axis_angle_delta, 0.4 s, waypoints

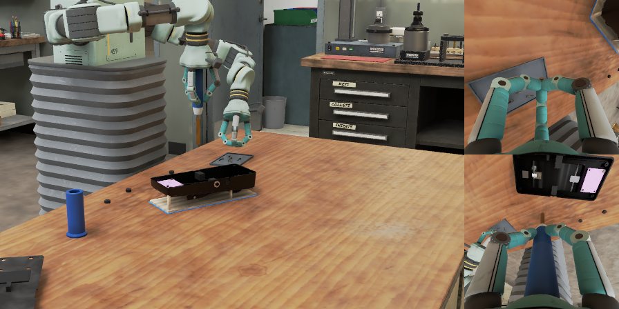R 528 -231 260, -5 11 -99, -82 -57 -2, 22, tips 0 -17 145, 18 4 145, -16 15 145. L 492 49 59, 15 -49 -86, 38 -77 51, 0, tips 0 7 133, 7 -4 133, -6 -4 132. Base. Camera 1430 -1774 576, -44 86 -26, 89 46 0

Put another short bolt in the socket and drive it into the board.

right position: 0.2 3.4 0.4; rotation: 0.15 0.17 -0.97 11.4; gripper: 0.7; thumb: 0.0 2.4 -1.5; index: -3.3 -1.3 -2.3; middle: 2.9 -2.1 -2.2
left position: 0.3 -1.8 0.6; rotation: -0.34 -0.66 -0.67 12.5; thumb: 0.0 -0.5 -0.3; index: -0.6 0.5 -0.5; middle: 0.4 0.3 -0.4
base: 0.0 0.0 0.0
